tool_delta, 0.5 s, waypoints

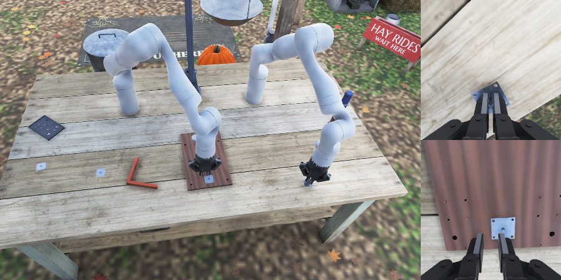R 11 1015 646, 0 100 0, 99 0 13, 18. L 449 1020 621, 0 100 0, 87 0 -50, 4. Camera 1844, 3 78 63, 100 -3 0

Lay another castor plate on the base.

R523362484500500537500 L457367486500501438496
